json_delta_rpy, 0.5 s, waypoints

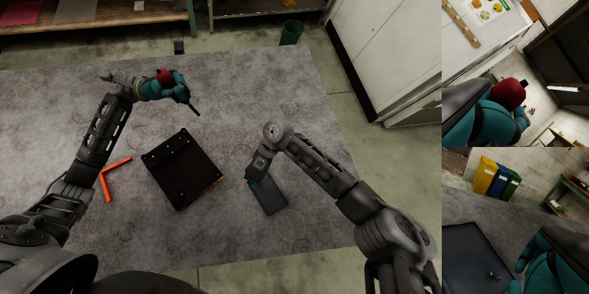R 394 -42 33, -9 -2 -100, -98 18 8, 5, tips 17 32 107, 18 61 108, 6 44 74, -10 40 66. L 412 205 370, -52 -84 14, -84 47 -28, 0, tips 35 -64 103, 20 -38 68, 5 -37 67, -9 -34 61. Base. Camera 211 22 736, 33 14 -93, 40 -92 0

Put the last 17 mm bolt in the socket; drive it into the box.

{"right": {"position": {"x": -11.0, "y": -16.3, "z": -30.5}, "rotation": {"roll": 0.0, "pitch": 0.0, "yaw": 1.4}, "thumb": {"thumb_x": 0.0, "thumb_y": -0.2, "thumb_z": 0.0}, "index": {"index_x": -0.4, "index_y": 0.1, "index_z": -0.1}, "middle": {"middle_x": -0.1, "middle_y": 0.0, "middle_z": 0.1}, "ring": {"ring_x": 0.0, "ring_y": -0.8, "ring_z": -0.2}}, "left": {"position": {"x": 0.1, "y": 0.0, "z": 0.5}, "rotation": {"roll": 0.3, "pitch": -0.3, "yaw": 0.0}, "thumb": {"thumb_x": -0.6, "thumb_y": -1.3, "thumb_z": -0.7}, "index": {"index_x": 0.7, "index_y": -8.0, "index_z": -11.0}, "middle": {"middle_x": -0.1, "middle_y": -7.0, "middle_z": -9.0}, "ring": {"ring_x": -0.9, "ring_y": -8.0, "ring_z": -6.9}}, "base": {"forward": 0.1, "left": 0.2, "turn_left": 0.0}}
